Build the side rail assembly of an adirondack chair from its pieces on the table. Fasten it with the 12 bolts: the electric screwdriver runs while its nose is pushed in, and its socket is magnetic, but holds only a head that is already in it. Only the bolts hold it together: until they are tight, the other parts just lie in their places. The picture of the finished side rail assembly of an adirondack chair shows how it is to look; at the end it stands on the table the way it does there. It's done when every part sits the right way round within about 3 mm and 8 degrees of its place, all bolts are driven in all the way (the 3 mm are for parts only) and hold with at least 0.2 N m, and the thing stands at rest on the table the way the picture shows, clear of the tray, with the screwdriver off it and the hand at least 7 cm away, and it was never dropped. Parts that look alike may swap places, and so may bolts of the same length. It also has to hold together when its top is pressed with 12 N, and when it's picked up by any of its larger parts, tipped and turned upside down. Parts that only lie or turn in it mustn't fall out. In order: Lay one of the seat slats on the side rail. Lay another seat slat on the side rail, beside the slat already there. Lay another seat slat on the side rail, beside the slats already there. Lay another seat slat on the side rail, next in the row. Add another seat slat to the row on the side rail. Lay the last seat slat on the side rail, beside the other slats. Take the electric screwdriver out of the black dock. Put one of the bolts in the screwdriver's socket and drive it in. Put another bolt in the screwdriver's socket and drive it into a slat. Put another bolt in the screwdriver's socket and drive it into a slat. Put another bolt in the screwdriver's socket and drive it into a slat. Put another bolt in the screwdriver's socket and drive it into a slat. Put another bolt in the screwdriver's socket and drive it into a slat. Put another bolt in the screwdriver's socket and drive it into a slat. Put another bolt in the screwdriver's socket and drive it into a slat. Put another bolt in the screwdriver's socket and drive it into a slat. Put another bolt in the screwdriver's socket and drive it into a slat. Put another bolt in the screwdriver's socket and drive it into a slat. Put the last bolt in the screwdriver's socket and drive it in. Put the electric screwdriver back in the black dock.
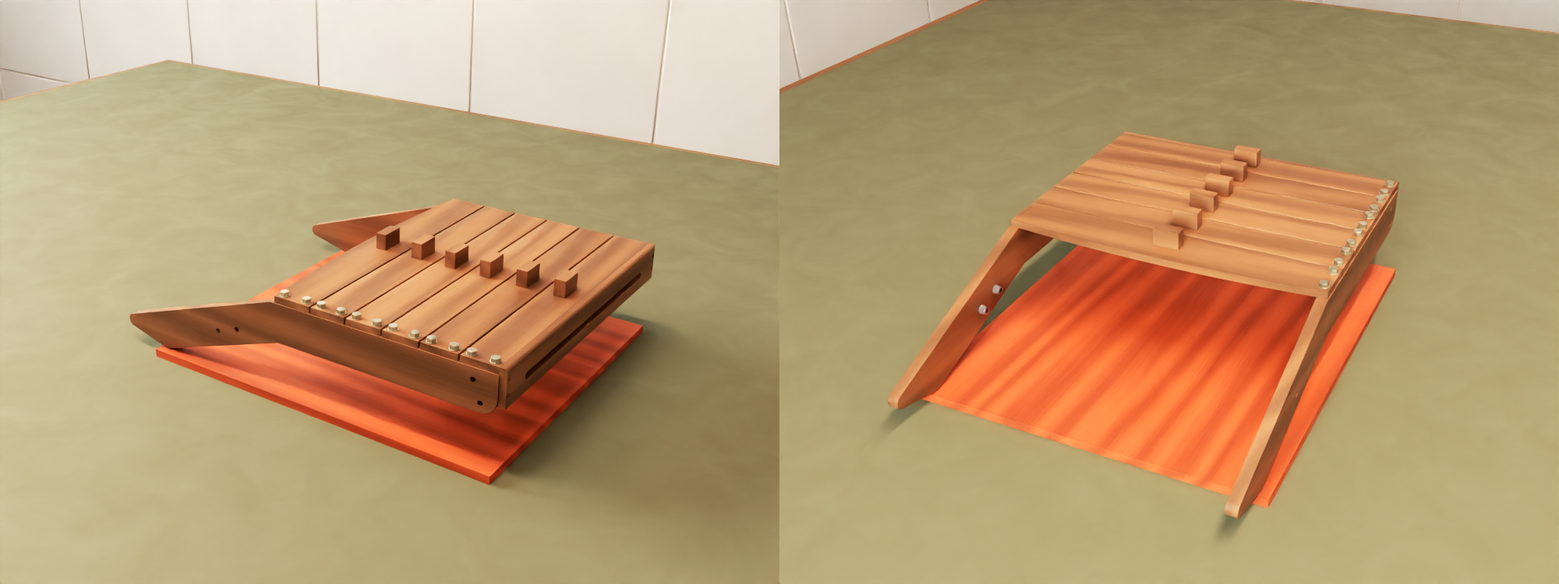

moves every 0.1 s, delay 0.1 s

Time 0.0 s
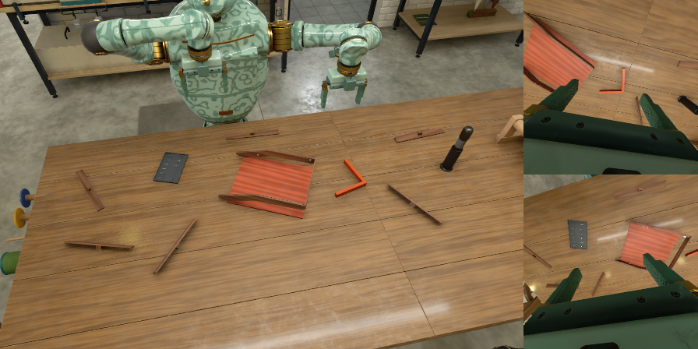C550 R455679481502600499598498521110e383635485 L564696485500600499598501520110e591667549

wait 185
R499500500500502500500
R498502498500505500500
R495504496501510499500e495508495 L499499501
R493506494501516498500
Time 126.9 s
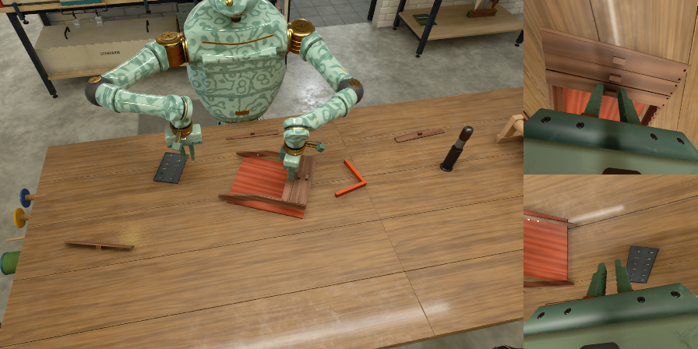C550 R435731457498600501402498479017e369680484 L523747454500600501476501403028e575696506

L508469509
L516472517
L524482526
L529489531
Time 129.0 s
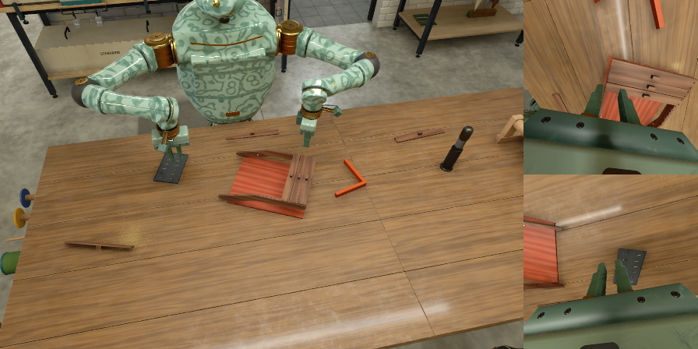C550 R423731455498600501402498479017e359680482 L534731477499600501476500403028e590685528

B500446500
B500443501
B500442501
B500444500
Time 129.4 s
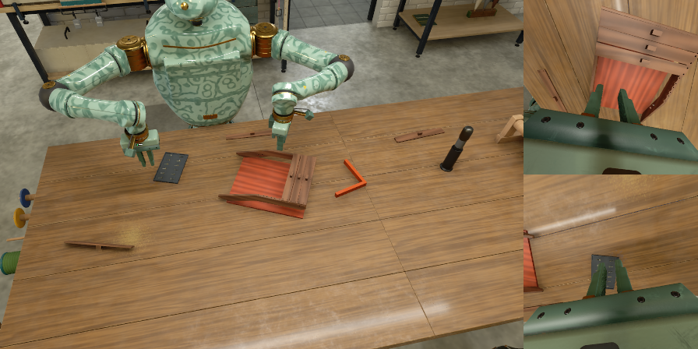C550 R399731450498600501402498479017e336680478 L510731473499600501476500403028e567685523

B500449500
B500455500
B500464500
B500474500
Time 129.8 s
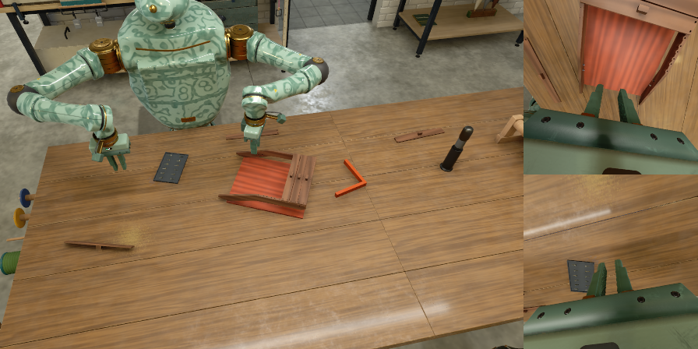C550 R378731446498600501402499479017e314680473 L489730468499600501476500403028e545685519

B500485500
hold
hold
hold
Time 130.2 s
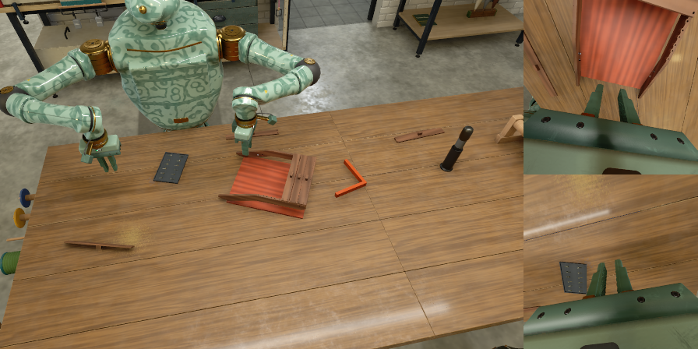C550 R373731445498600501402499479017e306680472 L484731467499600501476500403028e537685517

hold
hold
hold
hold
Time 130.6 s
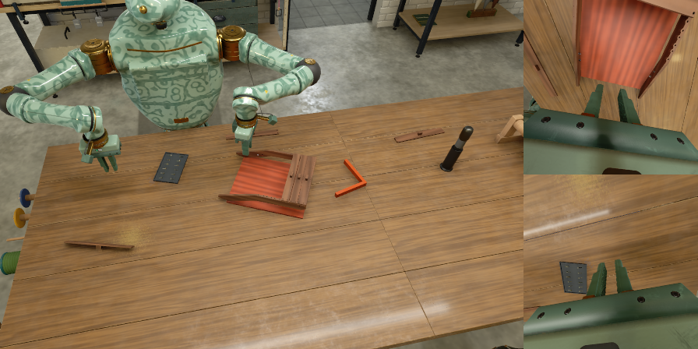C550 R373731445498600501402499479017e306680472 L484731467499600501476500403028e538685517

hold
hold
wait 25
R500500499500499500504
R498500495500496499500
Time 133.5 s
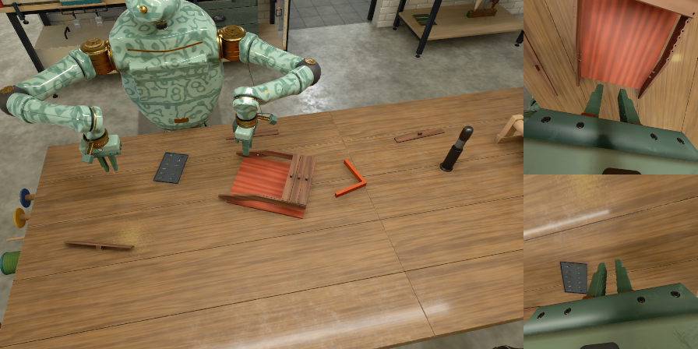C550 R373731445498600501402498479017e306680472 L484731467499600501476500403028e538685517

R496501489499493498512
R494504482499488496500
R493506474499482495516
R491506465497477494500
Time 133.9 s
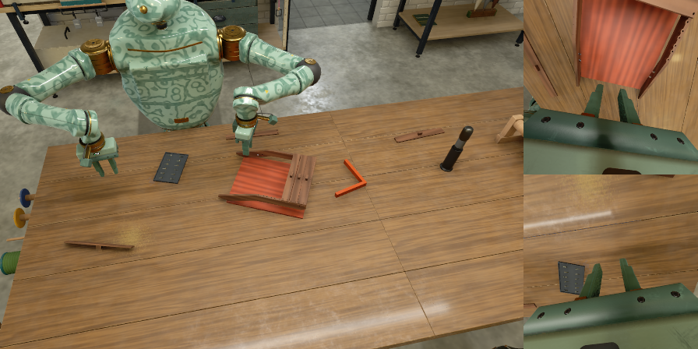C550 R371732440501600501405501468033e306681472 L484731467499600501476500403028e538685517

R490506459496473493517
R488508458495471492500
R487509458494471492517
R487508457493472492500
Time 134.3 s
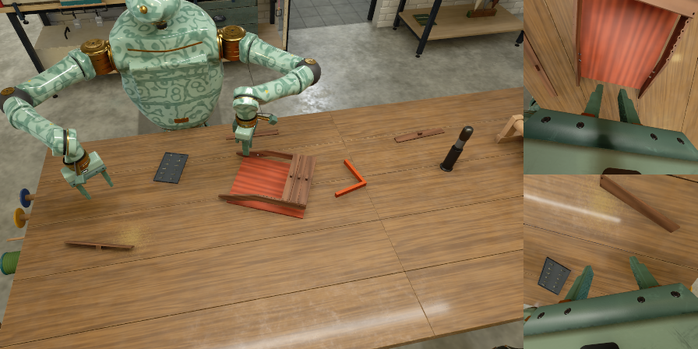C550 R367735422512599499426508433066e306682472 L484731467499600501476500403028e538685517

R488507457492472492516
R490507459491473493500
R491507462491475494508
R492506469492480495500
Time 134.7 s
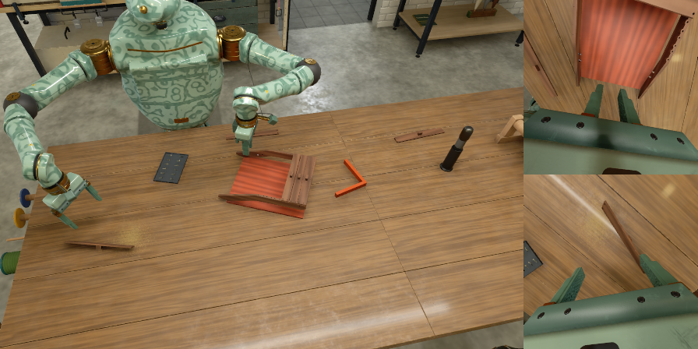C550 R362739404524597496461506408099e311684468 L484731467499600501476500403028e538685517

R494504477493486496503
R496502485495491497500
R497501491497495499500
R499500496498498500500
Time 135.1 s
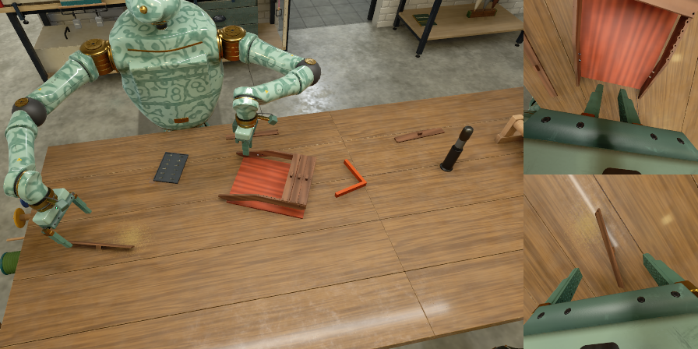C550 R359741393532595494485499401110e318686465 L484731467499600501476500403028e538685517

R500499499499499500500
hold
hold
hold
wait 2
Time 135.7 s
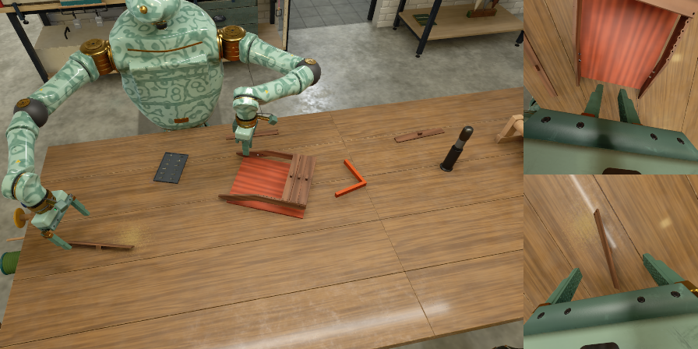C550 R359741391532595493487498401110e319686464 L484731467499600501476500403028e538685517

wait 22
R499500501500500500486
R498505501500500503500
R497512502501499508469
R496520504501498513500
R494526504502498516476
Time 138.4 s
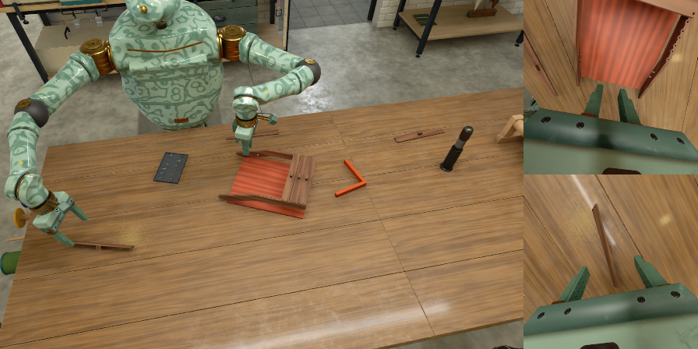C550 R358744392527596494488498401067e321686464 L484731467499600501476500403028e538685517

R493527504502498516500
R494524503501498515496
R496520502501498511500
R498516501501499506500
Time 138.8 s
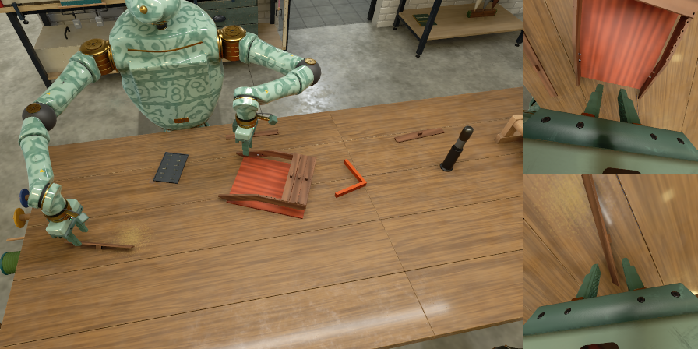C550 R355756393504600497491498400039e327688461 L484731467499600501476500403028e538685517

R499513501
R500512501
R500512500
R500512500
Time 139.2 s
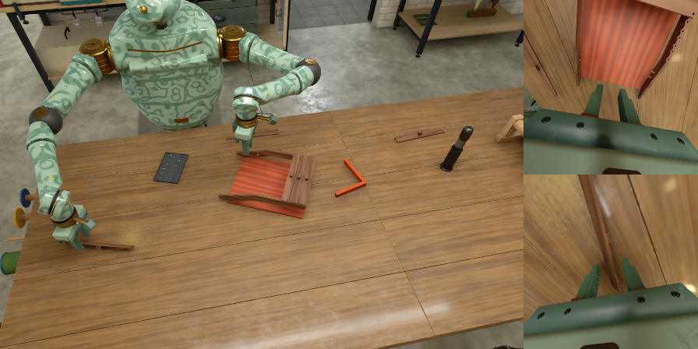C550 R355763394498600499492498400039e330691461 L484731467499600501476500403028e538685517

R500507500
hold
hold
R500500501500500500460
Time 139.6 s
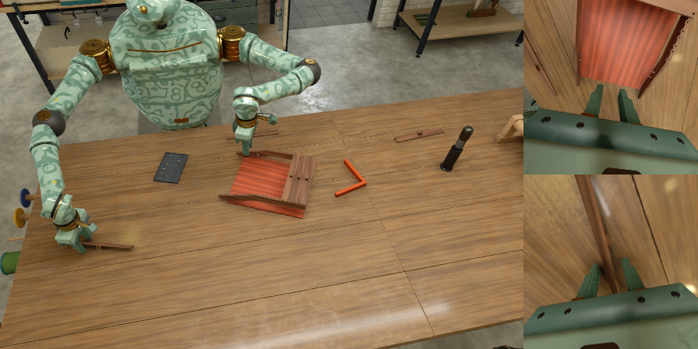C550 R355766393498600499492498400039e331693461 L484731467499600501476500403028e538685517

hold
hold
hold
hold
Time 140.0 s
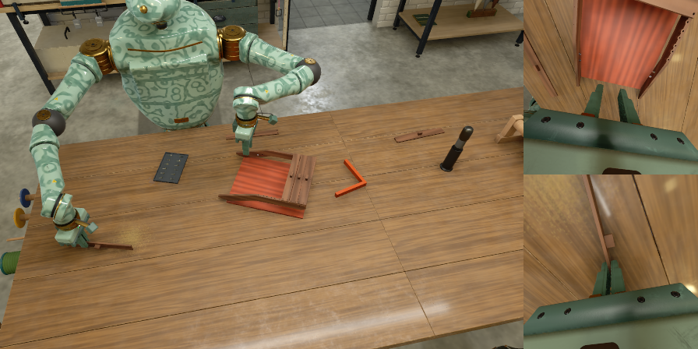C550 R355766394498600499492499400004e331693461 L484731468499600501476500403028e538685517

R500499500
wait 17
R500498500
R500490500
R500479500
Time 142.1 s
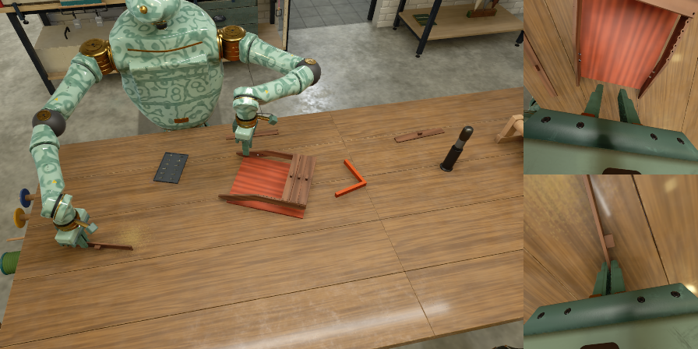C550 R355766393498600499492498400004e332693461 L484731467499600501476500403028e538685517

R500471501500497499500
R501467501500493496500
R504464504501485491500 L496498500500504501500
R510463510501476486500 L491497500500508501500
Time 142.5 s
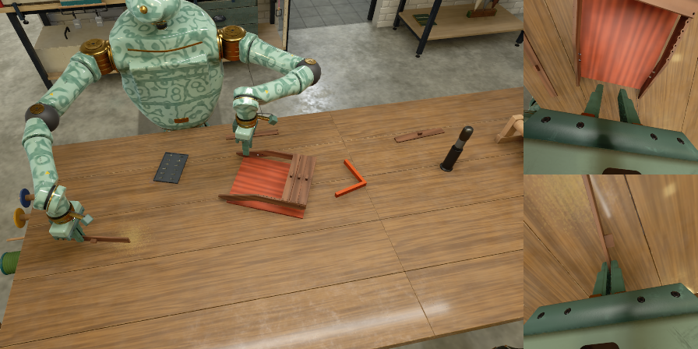C550 R355754393501600498498498400004e328687461 L484731467499600501476500403028e538685517

R519468521499470482500 L486495500499513502500
R527475531497467480500 L482493500498518504504
R532481537495468480500 L474491500497527505500
R533485540494469479500 L467489499496534506500
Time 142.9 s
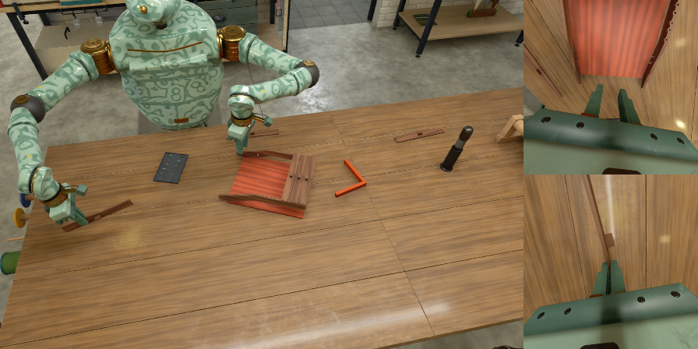C550 R363741402525597501539491408004e317683465 L478729468495600500457498410032e536686515

R534486540492470479500 L461487498495539507500
R534486540490471479500 L458485498493542507500
R534485540487472478500 L458485497491542507500
R533485540485474477500 L458485496490542507500e476516478
